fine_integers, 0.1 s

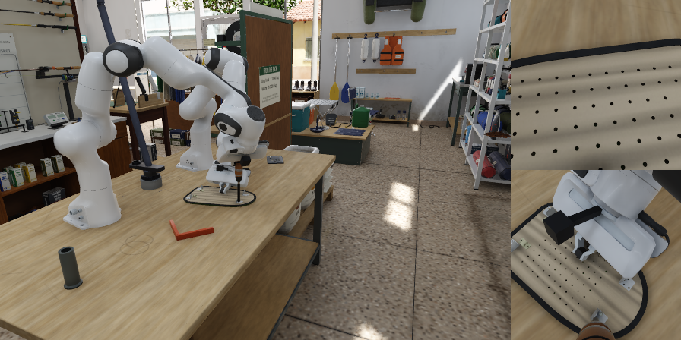R 501 -30 187, -47 38 -80, 66 75 -3, 33. L 383 32 24, 2 -72 -69, -100 -2 0, 0. Camera 1134 -1221 605, -40 86 -32, 91 42 -2
50143,-2961,18689,-9008,-23477,-2662,3278,38337,3204,2408,17689,-17302,7562,0

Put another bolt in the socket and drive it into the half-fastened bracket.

49994,-2974,18319,-9024,-23576,-2720,2282,38338,3201,1912,17728,-17284,7503,0
